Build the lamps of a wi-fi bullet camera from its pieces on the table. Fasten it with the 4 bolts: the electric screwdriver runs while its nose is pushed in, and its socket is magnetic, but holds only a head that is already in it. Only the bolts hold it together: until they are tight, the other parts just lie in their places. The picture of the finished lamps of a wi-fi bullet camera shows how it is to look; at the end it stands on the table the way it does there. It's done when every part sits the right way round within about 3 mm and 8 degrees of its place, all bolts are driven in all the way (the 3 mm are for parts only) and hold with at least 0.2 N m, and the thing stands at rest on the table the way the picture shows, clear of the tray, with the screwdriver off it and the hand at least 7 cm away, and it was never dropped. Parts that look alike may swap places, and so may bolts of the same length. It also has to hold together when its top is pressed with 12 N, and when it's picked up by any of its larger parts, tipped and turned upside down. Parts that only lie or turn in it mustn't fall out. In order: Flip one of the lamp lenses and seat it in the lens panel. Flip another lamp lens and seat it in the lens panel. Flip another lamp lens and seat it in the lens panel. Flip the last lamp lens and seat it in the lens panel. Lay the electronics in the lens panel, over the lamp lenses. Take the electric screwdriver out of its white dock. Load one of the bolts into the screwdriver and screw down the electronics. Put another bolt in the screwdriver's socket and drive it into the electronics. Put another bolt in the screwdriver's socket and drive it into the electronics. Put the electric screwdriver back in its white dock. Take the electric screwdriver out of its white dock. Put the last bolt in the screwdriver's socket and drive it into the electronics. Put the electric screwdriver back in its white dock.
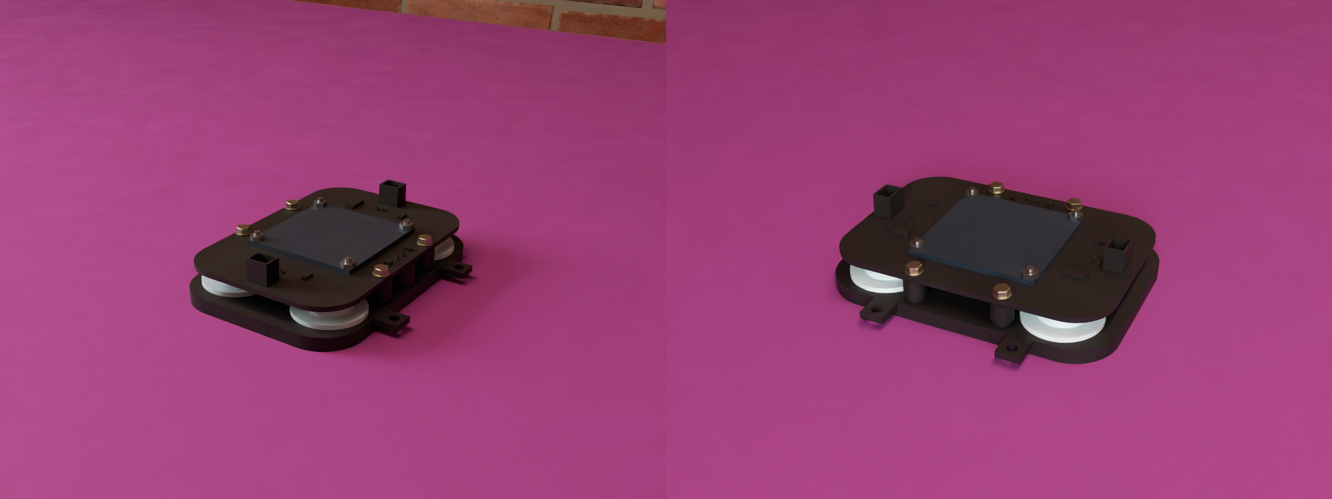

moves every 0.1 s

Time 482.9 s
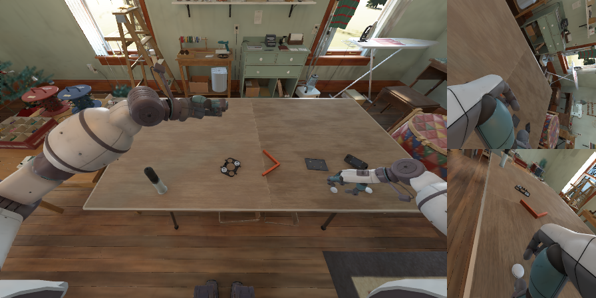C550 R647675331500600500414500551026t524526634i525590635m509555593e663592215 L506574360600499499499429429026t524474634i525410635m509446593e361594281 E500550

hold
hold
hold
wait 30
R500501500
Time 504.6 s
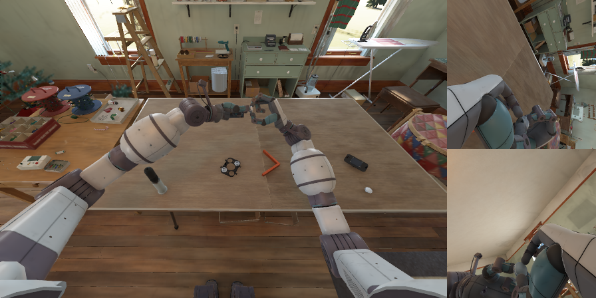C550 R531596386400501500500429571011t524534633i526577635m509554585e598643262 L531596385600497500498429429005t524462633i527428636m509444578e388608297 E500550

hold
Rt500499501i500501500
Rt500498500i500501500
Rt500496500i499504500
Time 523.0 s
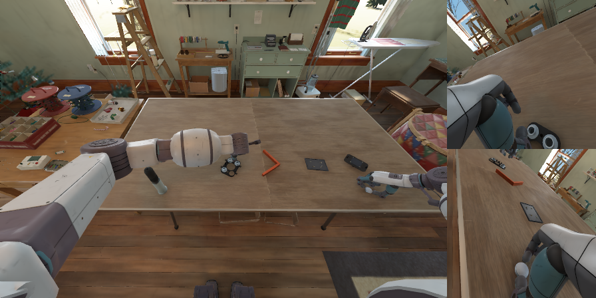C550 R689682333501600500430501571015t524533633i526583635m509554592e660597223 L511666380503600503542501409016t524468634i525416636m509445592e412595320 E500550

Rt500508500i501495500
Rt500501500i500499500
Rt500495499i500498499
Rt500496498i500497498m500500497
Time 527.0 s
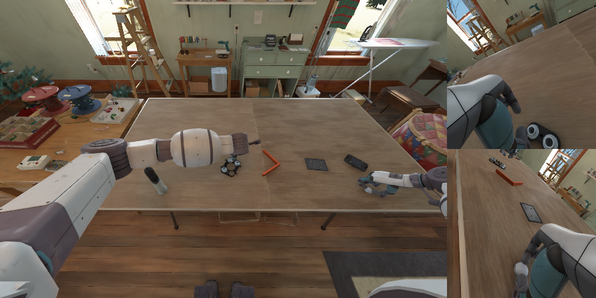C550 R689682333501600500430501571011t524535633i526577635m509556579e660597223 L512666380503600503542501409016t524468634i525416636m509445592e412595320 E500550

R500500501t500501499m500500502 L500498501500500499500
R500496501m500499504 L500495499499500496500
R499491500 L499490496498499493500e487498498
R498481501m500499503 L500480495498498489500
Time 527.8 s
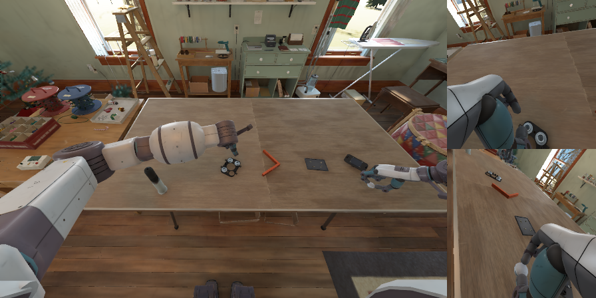C550 R682668335494600500430496571011t524535633i527577635m509554584e663592220 L513650375535594498544481412017t524468634i525416636m509445592e399594315 E500550

R463479506499500511500 L501472492496498481500
R459480507500500513500e498504499 L502472493496497481500e477501485
R458480508500499514500 L502471493496497481500
R458480508500499514500 L502472492496497481500
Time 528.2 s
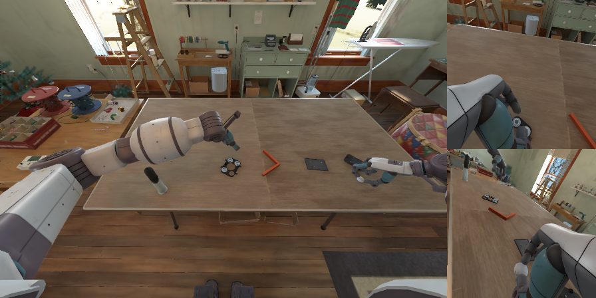C550 R664659338477597500431484571011t524535633i527577635m509554584e662593219 L515637372559581495540465415017t524468634i525416636m509445592e389594308 E500550

R458480508500500514500t501501499 L502473491496497481500
R457478507500500514500e495509499 L502472491496497482500e481503484
R458478506500500513500 L502472492496497482500
R458479506500500513500 L502472492497498481500
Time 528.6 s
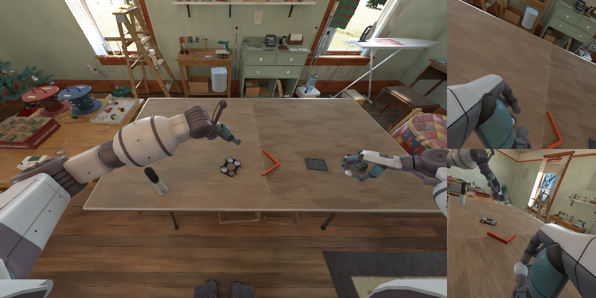C550 R645649341459591500435471571011t524535633i527577635m509554584e661597218 L517625368579562494533450420017t524468634i525416636m509445592e381596301 E500550

R458481506500500514500 L503473491497498481500
R458481507500500514500e491515502 L503472490496497481500e485505483
R458481508500500514500 L504473489496497481500
R459481508500500514500 L503474490496497481500
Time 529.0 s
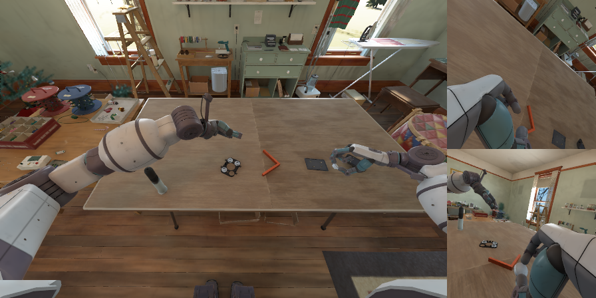C550 R626640344442581500442459571011t524535633i527577635m509554584e657603219 L519611363593538495521439424017t524468634i525416636m509445592e375599294 E500550

R458481509500500513500 L503474490496497481500
R457480509501500513500e489517505 L503473491497497481500
R456480509501500514500 L504474492497498482500
R457481508500500514500 L504477493497498484500e497509488
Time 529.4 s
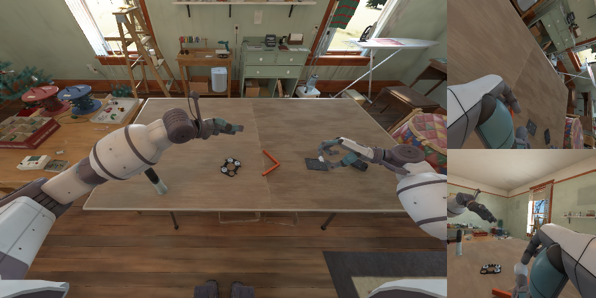C550 R606631348427569500451448570011t524535633i527577635m509554584e652610221 L521599360599512497506431428017t524468634i525416636m509445592e373603287 E500550

R456480509500500513500 L504481494497498486500
R456480509500501513500 L503487495498499490500
R456481509500501514500e482522507 L502494497499499494500
R456481508500500514500 L500497499
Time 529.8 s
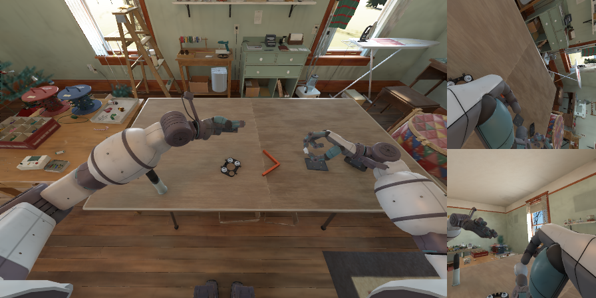C550 R587621351416554500462441571011t524535633i527577635m509554584e645619224 L522593358600500499499429429017t524468634i525416636m509445592e373606284 E500550

R455481507500500513500
R455481508501501513500
R454482508501501513500e474523509
R454482508500500514500
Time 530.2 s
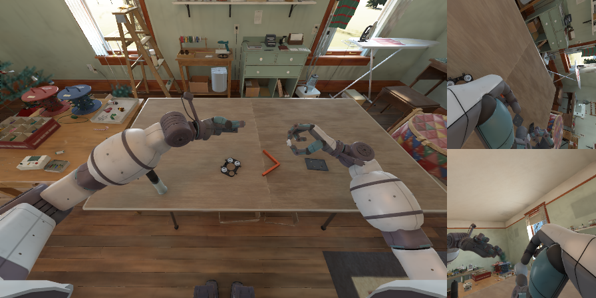C550 R567612355407537500474434570011t524535633i527577635m509554584e635629228 L522593358600499499499429429017t524468634i525416636m509445592e372607283 E500550

R455481507500500514500
R455482506500500513500
R456480506500501513500e469521510
R457481506500501513500
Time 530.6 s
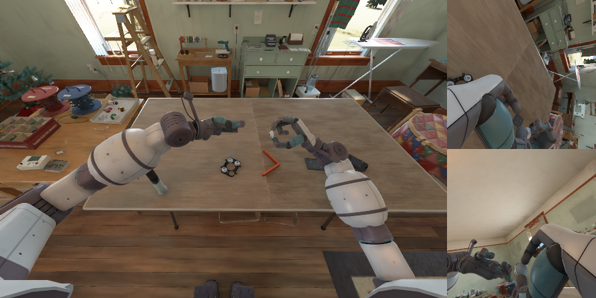C550 R547604358402518500487431571011t524534633i527577635m509554584e622638233 L522593358600499499499429429017t524468634i525416636m509445592e372607283 E500550

R459482507500501513500
R464484507500500512500
R470488506500500509500e472513509
R480492504501501506500
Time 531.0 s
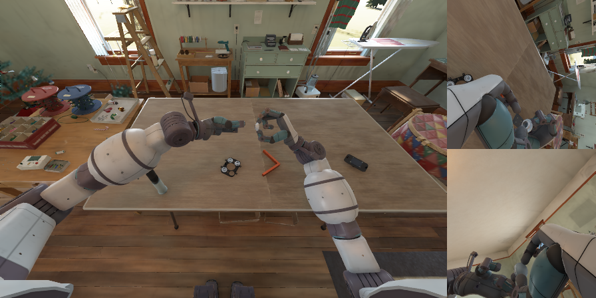C550 R533597361400503499497429571011t524534633i527577635m509554584e608646238 L522593358600499499499429429017t524468634i525416636m509445592e373607283 E500550

R489496501501501504500
R496500500
hold
hold
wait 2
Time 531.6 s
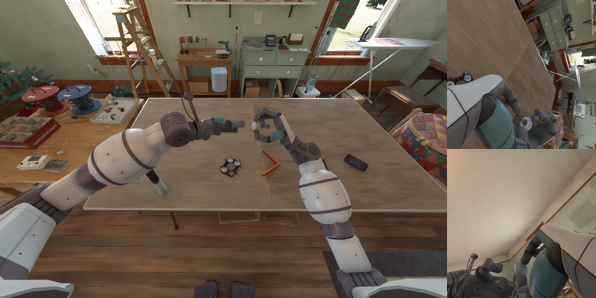C550 R531596361400501500500429570011t524534633i527577635m509554584e604647238 L522593358600499499499429429017t524468634i525416636m509445592e372607283 E500550

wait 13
L501500500
L502501500
L505502501
L508504502
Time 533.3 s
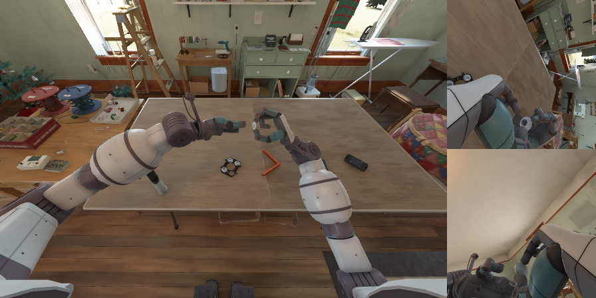C550 R531596361400501500500429570011t524535633i527577635m509554584e604647238 L524594358600499499499429429017t524468634i525416636m509445592e373607284 E500550

L511505503
L512506503
L512504502
L511503501
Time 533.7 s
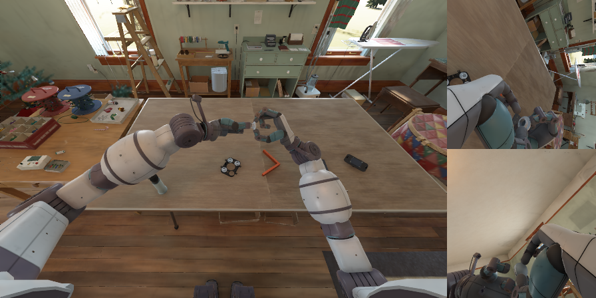C550 R531596361400501500500429570011t524534633i527577635m509554584e604647238 L529596359600499499499429429017t524468634i525416636m509445592e378610286 E500550

L509501500500500500500
L507500500
hold
L501501500
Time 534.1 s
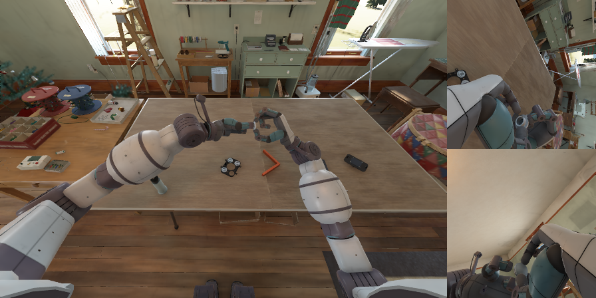C550 R531596361400501500500429570011t524534633i527577635m509554584e604647238 L531596359600499499499429429017t524468634i525416636m509445592e381612287 E500550

hold
L500500499t500497500i500504500
Lt500495500i501505500
Li501505500
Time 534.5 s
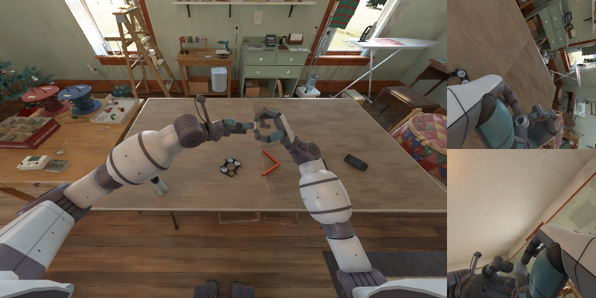C550 R531596361400501500500429570011t524534633i527577635m509554584e604647238 L531596359600499499499429429011t524464634i526420636m509445592e381612287 E500550

Li501505500
Lt500498500i500505500
Li500505500
Lt500498500i500501500
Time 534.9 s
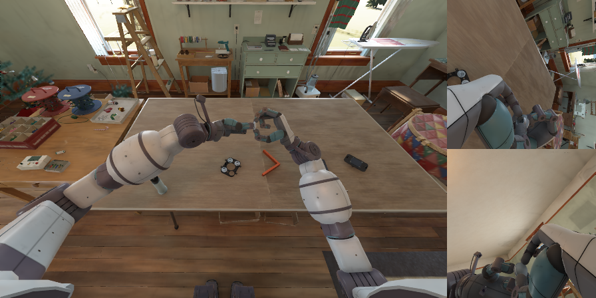C550 R531596361400500500500429570011t525534633i527577635m509554584e604647238 L531596359600499499499429429006t524462634i527426636m509445592e381612287 E500550

Lt500496500
Lt500496499
Lt500500499i500501499
Lt501499499i501504498
Lt501498499i501505498m500501497
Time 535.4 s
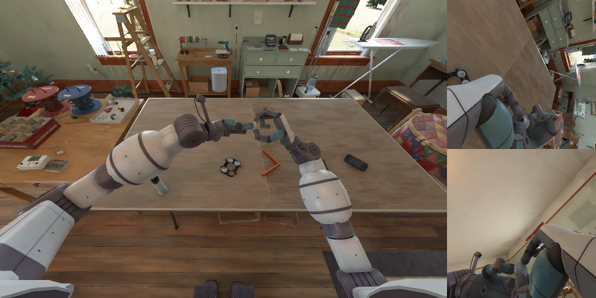C550 R531596361400501500500429570011t525534633i527577635m509554584e604647238 L531596359600499499499429429004t524460633i527426635m509445592e381612287 E500550

Lm500501496
Lt500497499m500500496
Lt500496498i501505498m500500496
Lt500495498m500500496
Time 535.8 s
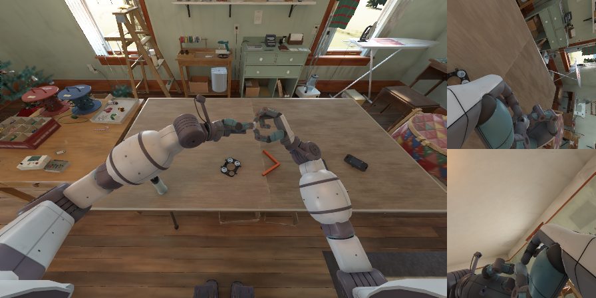C550 R531596361400500500500429570011t525534633i527577635m509554584e604647238 L531596359600499499499429429003t524460633i527426635m509446587e381612287 E500550

Li501506498m500500496
Lm500500496
Lm500500496
L501500500m500500496
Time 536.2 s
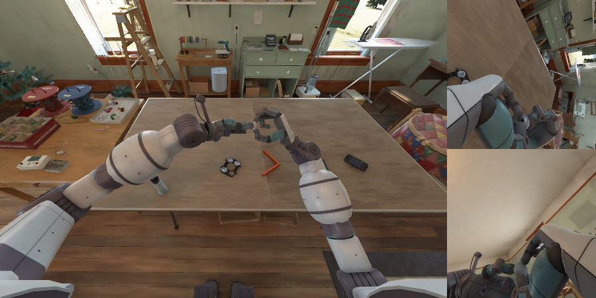C550 R531596361400501500500429570011t525534633i527577635m509554584e604647238 L531596359600499499499429429003t524460633i527426636m509446581e381612287 E500550

Li501506497m500499497e498497503
hold
Lm500499499
hold
Lt501494497
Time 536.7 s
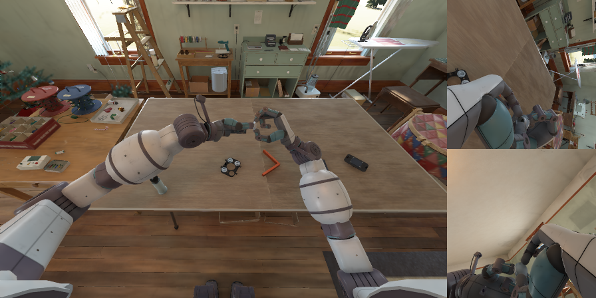C550 R531596361400501500500429570011t525535633i527577635m509554584e604647238 L531596359600499499499429429004t524460633i527426636m509444579e380611287 E500550

hold
hold
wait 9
Ri500496498
hold
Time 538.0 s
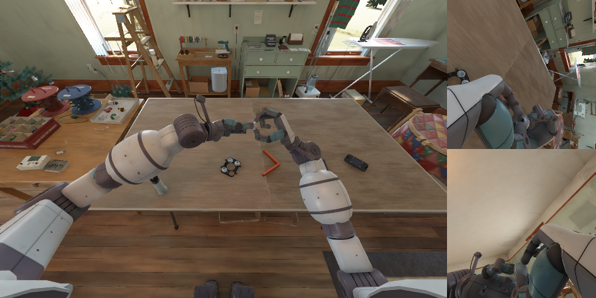C550 R531596361400501500500429570011t525534633i527577635m509554584e604647238 L531596359600499499499429429004t524460633i527426636m509444579e380611287 E500550

hold
Lt500494498
hold
hold
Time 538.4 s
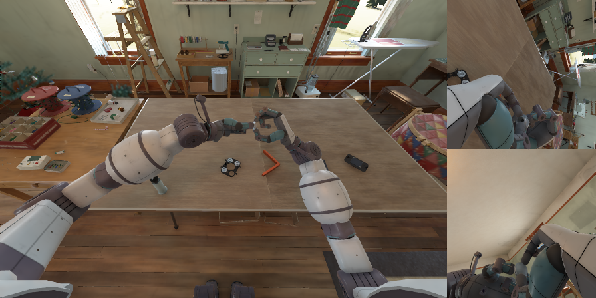C550 R531596361400501500500429570011t525534633i526577635m509554584e604647238 L531596359600499499499429429004t524460633i527426636m509444579e380611288 E500550

Rt499501499
hold
hold
hold
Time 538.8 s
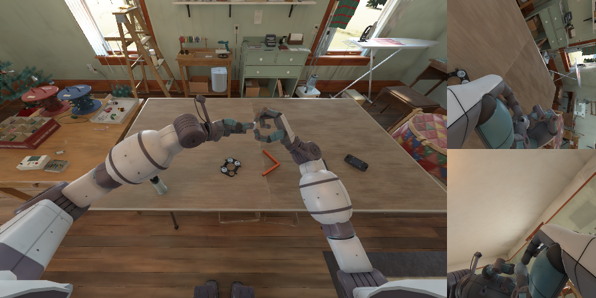C550 R531596361400501500500429570011t524534633i526577635m509554584e604647238 L531596359600499499499429429004t524460633i527426636m509444579e380611288 E500550

hold
hold
hold
hold
hold
hold
hold
hold
hold
hold
hold
hold
hold
hold
hold
hold
hold
hold
hold
hold
hold
hold
hold
hold
hold
hold
Lt501494497
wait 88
Ri500497499
Ri500499500
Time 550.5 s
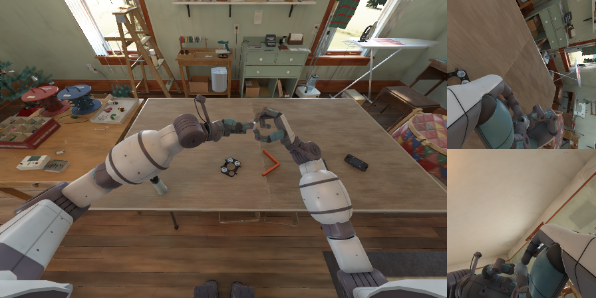C550 R531596361400501500500429570011t524534633i526577635m509554584e604647238 L531596359600499499499429429004t524460633i527426636m509444579e380611288 E500550

Rt500499500i500501500
hold
Ri500501500
Rt500498500i500501500
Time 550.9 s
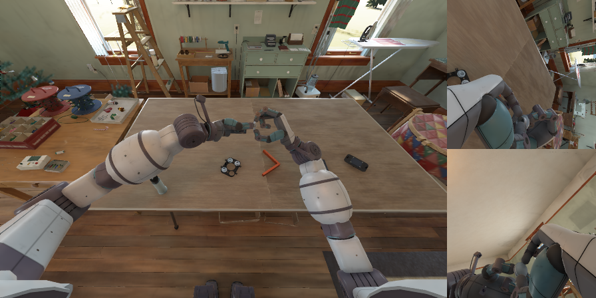C550 R531596361400501500500429570013t524533633i526578635m509554584e604647238 L531596359600499499499429429004t524460633i527426636m509444579e380611288 E500550

Rt500497501i500502500
Rt500494501i499508500m500500502
Rt500492501i498514499m500500505
Rt500495500i499509500m500500507
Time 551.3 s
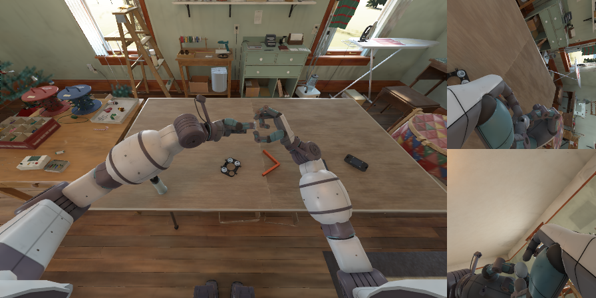C550 R531596361400501500500429570026t524525634i525589635m509554587e604647238 L531596359600499499499429429004t524460633i527426636m509444579e380611288 E500550

Rt500499499m500500506
hold
Rm500500502
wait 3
R502500500
